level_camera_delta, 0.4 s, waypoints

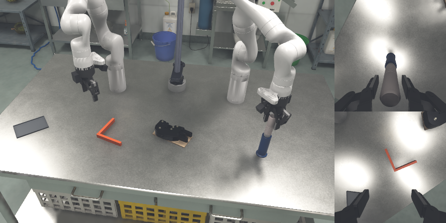R -328 747 1021, 0 100 0, 64 0 -77, 85. L 419 785 890, 2 100 0, -48 1 88, 50. Camera 978, 0 64 77, 100 0 0

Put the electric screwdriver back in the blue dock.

R500500500501500499500 L500493500500500501500
